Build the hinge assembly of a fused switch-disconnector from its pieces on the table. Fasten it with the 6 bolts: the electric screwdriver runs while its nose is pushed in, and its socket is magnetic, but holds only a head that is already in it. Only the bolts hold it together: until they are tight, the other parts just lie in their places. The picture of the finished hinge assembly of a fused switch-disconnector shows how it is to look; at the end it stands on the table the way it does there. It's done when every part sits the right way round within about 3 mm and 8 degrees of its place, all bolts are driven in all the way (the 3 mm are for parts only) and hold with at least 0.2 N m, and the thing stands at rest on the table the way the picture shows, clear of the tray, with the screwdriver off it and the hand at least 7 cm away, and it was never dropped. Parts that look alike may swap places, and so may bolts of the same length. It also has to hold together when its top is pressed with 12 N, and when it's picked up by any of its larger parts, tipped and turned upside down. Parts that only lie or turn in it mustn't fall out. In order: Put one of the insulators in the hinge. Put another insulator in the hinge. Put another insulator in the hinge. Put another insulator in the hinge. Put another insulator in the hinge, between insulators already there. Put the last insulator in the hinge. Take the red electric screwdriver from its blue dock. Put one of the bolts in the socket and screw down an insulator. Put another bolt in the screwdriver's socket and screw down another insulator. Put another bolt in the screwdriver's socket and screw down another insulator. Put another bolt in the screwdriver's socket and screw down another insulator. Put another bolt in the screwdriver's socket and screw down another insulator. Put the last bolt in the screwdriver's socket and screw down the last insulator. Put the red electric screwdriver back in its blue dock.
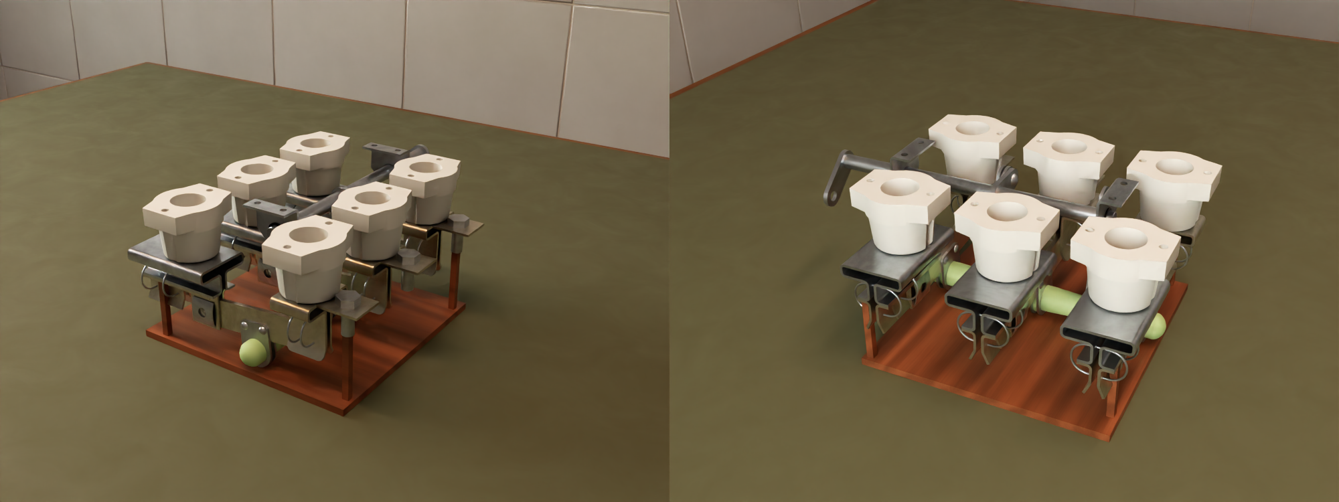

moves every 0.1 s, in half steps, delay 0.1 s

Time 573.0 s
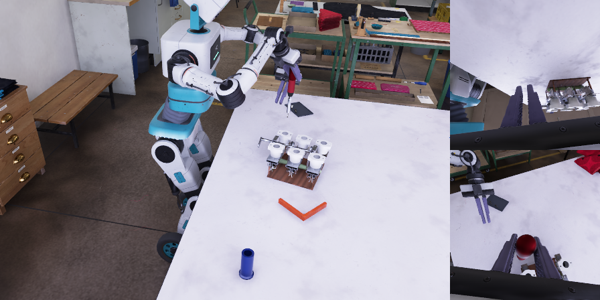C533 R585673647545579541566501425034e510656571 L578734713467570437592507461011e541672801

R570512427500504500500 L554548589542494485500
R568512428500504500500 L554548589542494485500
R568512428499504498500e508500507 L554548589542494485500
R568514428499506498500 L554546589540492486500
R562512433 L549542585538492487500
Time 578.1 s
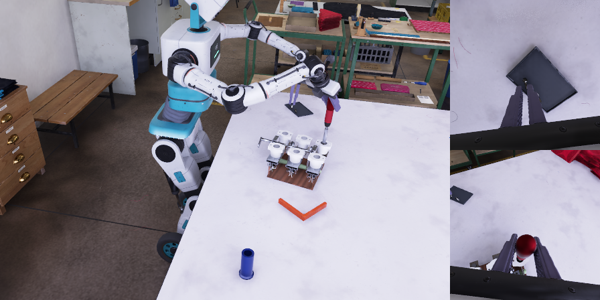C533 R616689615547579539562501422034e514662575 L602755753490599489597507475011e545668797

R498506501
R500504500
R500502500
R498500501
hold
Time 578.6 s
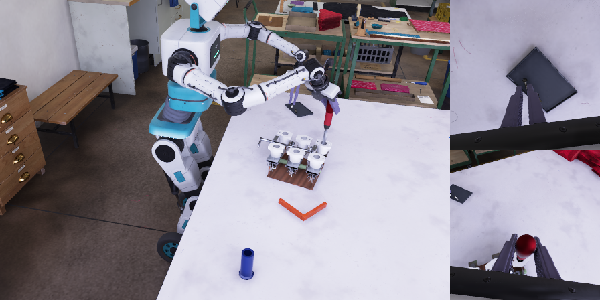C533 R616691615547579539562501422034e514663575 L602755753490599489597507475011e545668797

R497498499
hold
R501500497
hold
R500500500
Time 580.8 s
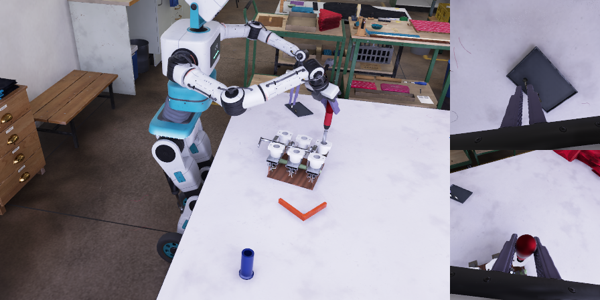C533 R616691615547579539562501422034e514663575 L602755753490599489597507475011e545668796

hold
hold
R500494500
hold
hold
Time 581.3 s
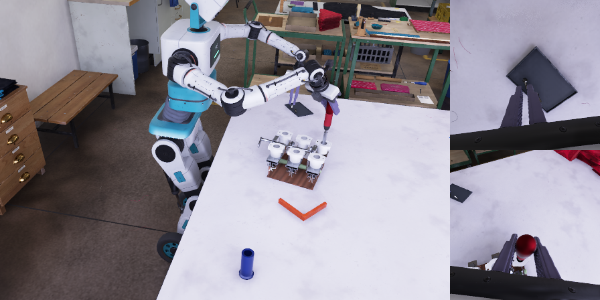C533 R616692615547579539562501422034e514663575 L602755753490599489597507475011e545668797

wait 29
R500500500
R500506500
R498510501
R498512501
R500514500
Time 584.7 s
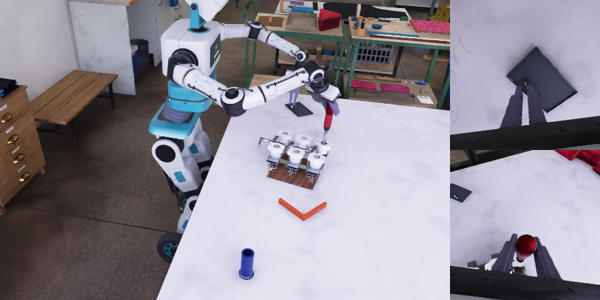C533 R616693615547579539562501422034e514664575 L602755753490599489597507475011e545668796

R500514500
R500512500
R497512499
R499516498
R500516500
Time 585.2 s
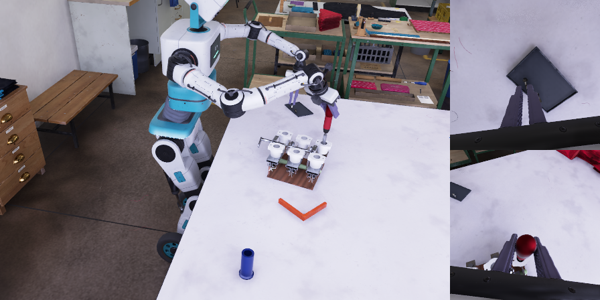C533 R616696615548579539562501422034e513666575 L602755753490599489597507475011e545668797

R502516499 L502504499
R500516500 L501510497
L503518496
L501524497
R502516499 L501524497
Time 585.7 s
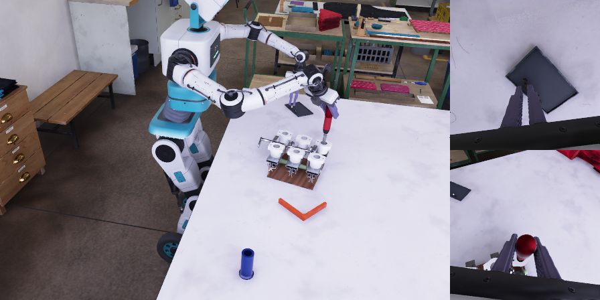C533 R616696615548579539562501422034e513666575 L602758752490599489597507475011e546669795

L502520499500498500500
L502514499
R500514500 L500506500
R500516500
hold
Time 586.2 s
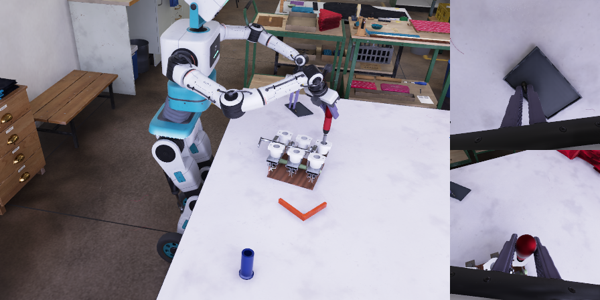C533 R616697615548579539562501422034e513666575 L602761752490599489597507476011e546671795

L500504500500500500489
hold
hold
hold
hold
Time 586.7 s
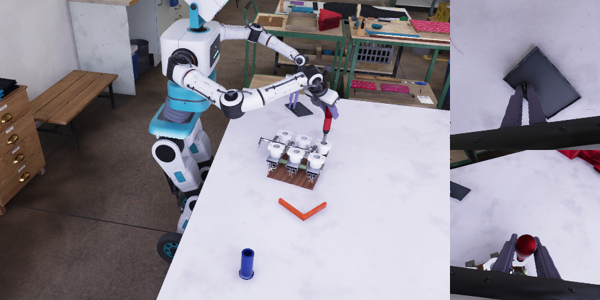C533 R616697615548579539562501422034e513666575 L602761752490599489597507476004e546670795

hold
hold
hold
R500514500
hold
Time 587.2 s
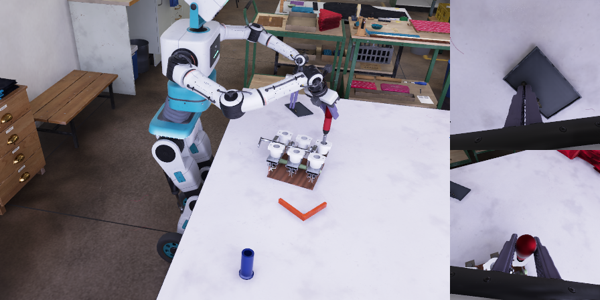C533 R616697615548579539562501422034e513666575 L602761752490599489597507476004e546670795

R500514500
hold
R502516499
hold
hold
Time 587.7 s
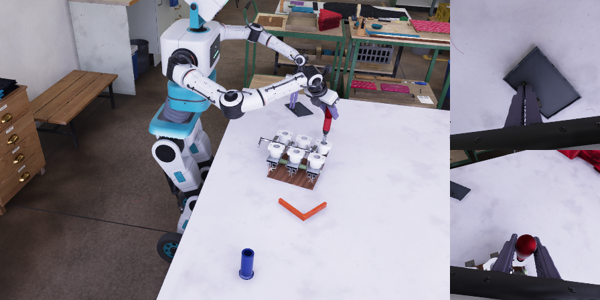C533 R616697615548579539562501422034e513666575 L602761752490599489597507476004e546670795

R500514500
hold
hold
hold
R500514500
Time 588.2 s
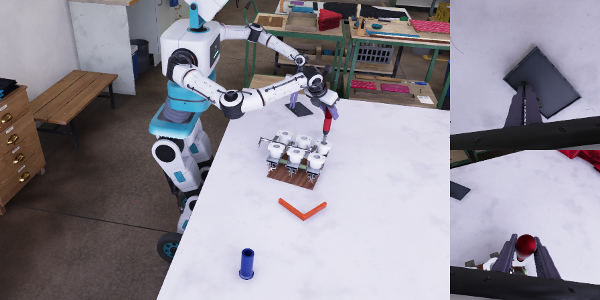C533 R616698615548579539562501422034e513667575 L602761752490599489597507476004e546670795

R500516500
hold
hold
hold
hold
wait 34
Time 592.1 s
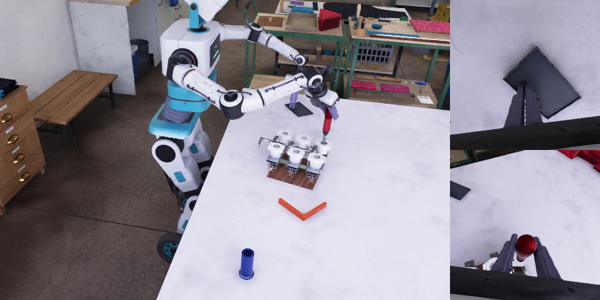C533 R616698615548579539562501422034e513667574 L602761752490599489597507476004e546670795

hold
hold
hold
hold
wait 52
R502510499 L500498500
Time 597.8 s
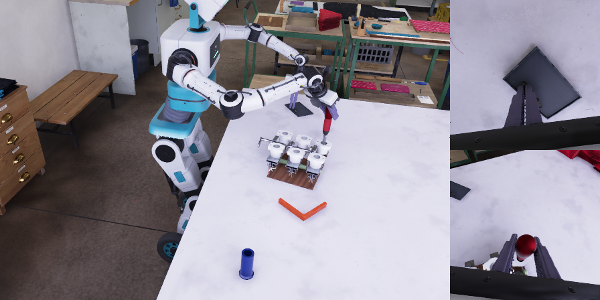C533 R616698615548579539562501422034e513667574 L602761752490599489597507476004e546670795

R502504499 L500490500
R500492500 L501474497498502501500
R500480500 L500460496497506499500
R500460500 L500458487494514497500
R497438504 L497462477488522495500
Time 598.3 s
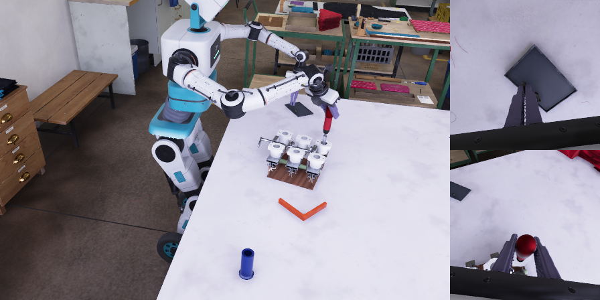C533 R616693615547579539562502422034e514665575 L602753751491599487596505471004e545668797

R496442514e506468503 L493474465482532491500
R493452526500498500500 L495484457476540485500
R486466546 L493492452475544484500
R478480566500498500500 L492492450476546481500
R474490579500496500500 L492492450477546478500
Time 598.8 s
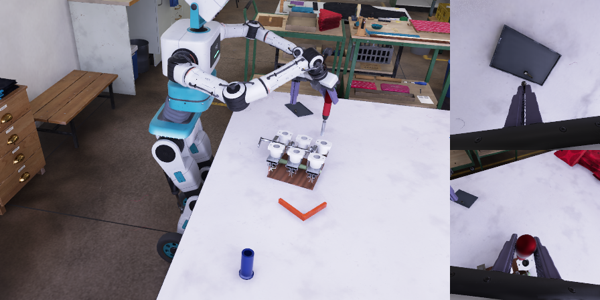C533 R613682625547579539563501422034e516659576 L600749739495595470577485438004e542668800

R471494590500496500500 L494492449476544476500
R470496597500496500500e514496513 L494492451478544475500
R470498597500494500500 L494490451477542474500e489508510
R469496596 L494488451478542471500
R468496594502496499500 L494488451479542468500
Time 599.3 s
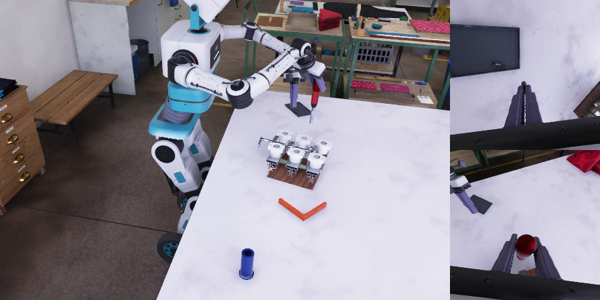C533 R605681651546579541566501425034e520658581 L599746725502588452539455420004e539671803

R468500594500496500500 L493492452480540467500
R471498595501496502500 L493490452480538467500
R473496586501496502500 L493488452481538465500
R477498571500496500500 L493488452482538462500
R483498550 L493488452482536462500
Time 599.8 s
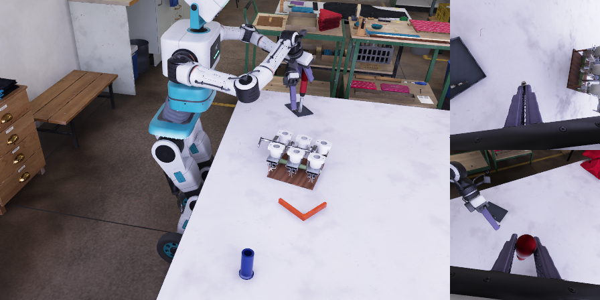C533 R597681674544579542568501427034e527657590 L597743712508576436491436424004e537675804

R488498533 L492490450481534460500
R495498516 L492488450482532457500
L493488452484530457500
L494488454486528456500
L494488454485528454500
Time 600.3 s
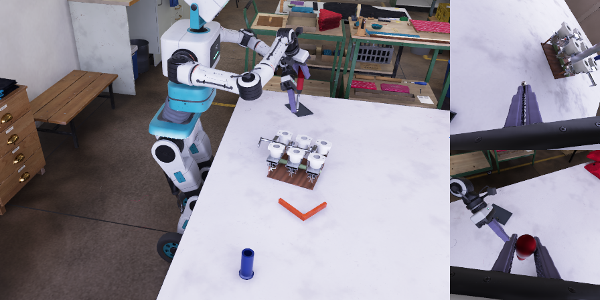C533 R596681679544579542568501427034e528657593 L595740699514561422444439443004e534682804

L493488452486526453500
L494488454486524453500
L495486455485522451500
L494486454487520450500
L494488454489518449500
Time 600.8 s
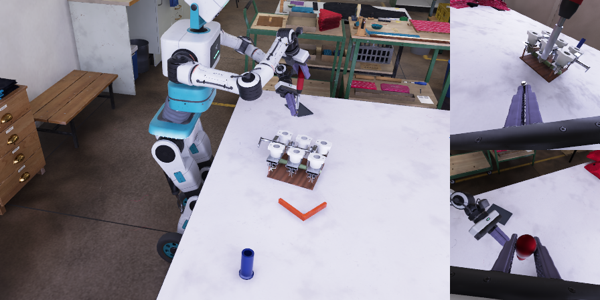C533 R596681679544579542568501427034e528657593 L593737686519543412412467466004e532692800

L492486455489518449500
L493484461490514455500
L496480471493510465500
L497478481495506478500
L497480490496502488500
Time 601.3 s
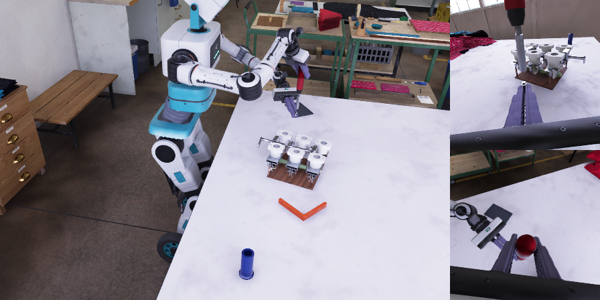C533 R596681679544579542568501427034e528657593 L592732676521529407402499478004e529702796

L497484495497502495500
L499488498
L500494500500500500500
L498496501
L498498501
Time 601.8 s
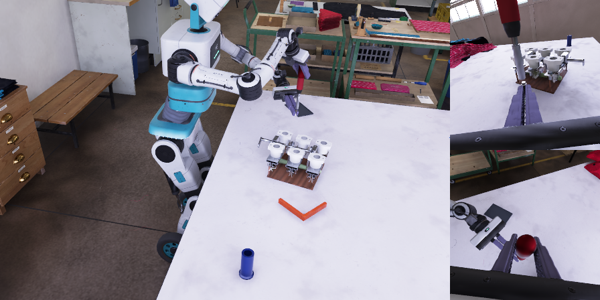C533 R596681679544579542568501427034e528657593 L592729676521527406402502478004e529701796

hold
hold
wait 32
L502496499
L503492496499500503500
L503490496
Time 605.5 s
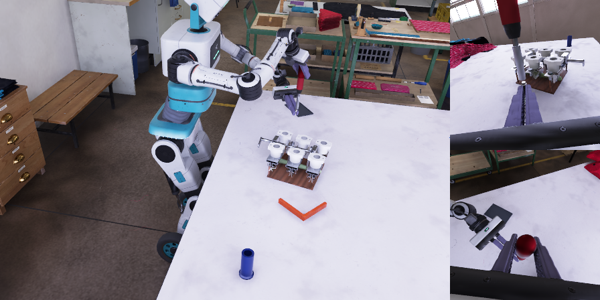C533 R596681679544579542568501427034e528657593 L592728676521528406402501478004e529701796

L502490499
L500492500
L500494500
hold
L501496502
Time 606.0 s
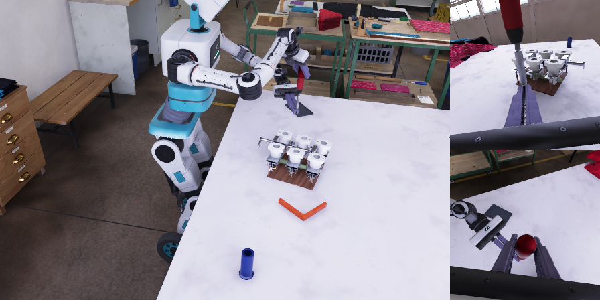C533 R596681679544579542568501427034e528657593 L592727675521528406402500478004e530700796

hold
L498496501
L497496499
L498496496
hold
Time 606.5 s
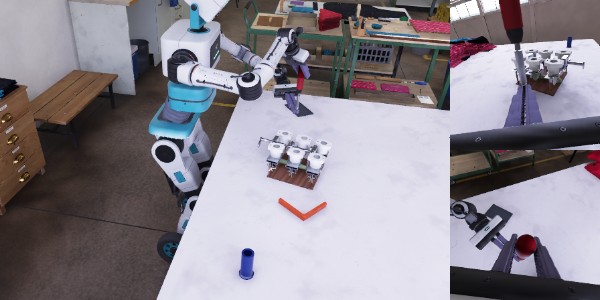C533 R596681679544579543568501427034e528657593 L592727675521528406402500478004e530699796

L500494500
L500492500
L500490500
L500490500
L500490500
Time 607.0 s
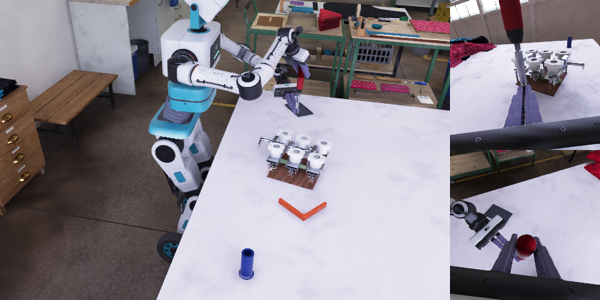C533 R596681679544579543568501427034e528656593 L592726676521528406402500478004e531699796

hold
hold
L500496500
L500500500
hold
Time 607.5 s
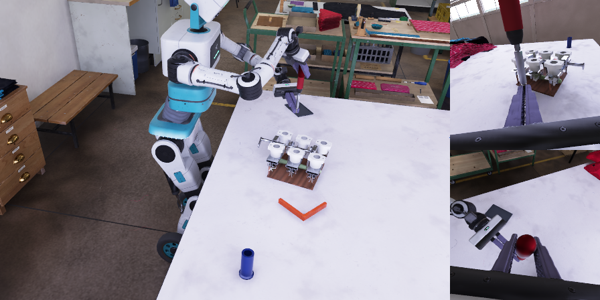C533 R596680679544579543568501427034e528656593 L592726675521528406402500478004e530699796

hold
hold
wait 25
L500492500
L499486498
L499486498
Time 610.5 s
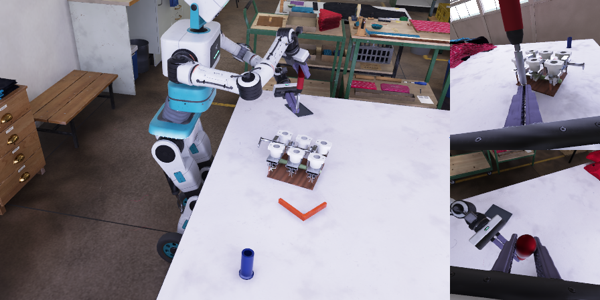C533 R596681679544579542568501427034e528656593 L592725675521528406402500478004e531699797

R498504501
hold
hold
L500500500
L501502502
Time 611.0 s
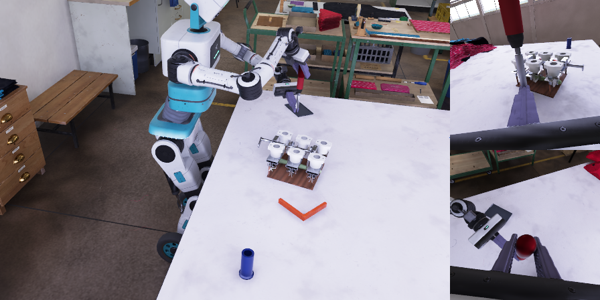C533 R596681679544579542568500427034e528656593 L592725675521528406402500478000e531698797

L500502500
hold
hold
hold
hold
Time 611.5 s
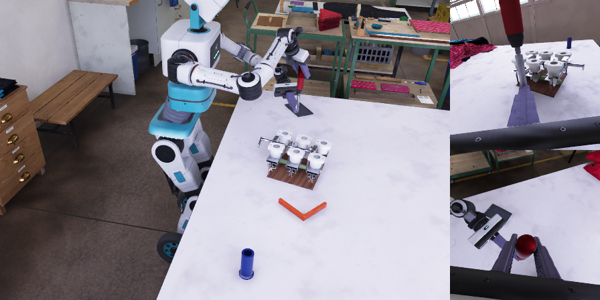C533 R596681679545579542568500427034e528657593 L592725675521528406402500478000e531699796

hold
hold
hold
hold
hold
